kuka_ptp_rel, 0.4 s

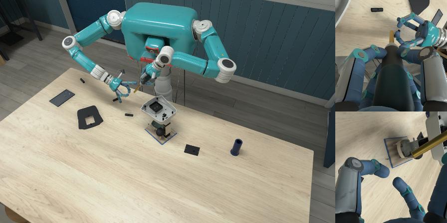R joints 46 58 -63 116 -80 37 -144, 370 -86 172, 0 81 -58, 99 10 14, 12, tips 0 -12 111, 96 0 108, 0 13 112, -95 0 109. L joints 70 46 -54 122 -91 68 53, 366 27 304, 2 -57 -82, 83 -45 33, 22, tips 0 20 122, 17 0 122, 0 -16 123, -18 0 123. Torso joints 486. Base. Camera 1230 432 1079, -64 -21 -74, -30 96 -1

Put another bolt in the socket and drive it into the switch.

R: PTP_REL {A1 5.28, A2 7.24, A3 -2.12, A4 4.61, A5 0.48, A6 2.91, A7 37.89}
R: GRIP(12.0)
L: PTP_REL {A1 9.21, A2 2.79, A3 1.90, A4 -10.29, A5 11.43, A6 15.95, A7 -35.99}
L: GRIP(7.7)
L: SET_thumb({thumb_x 0.0, thumb_y 0.0, thumb_z 1.0})
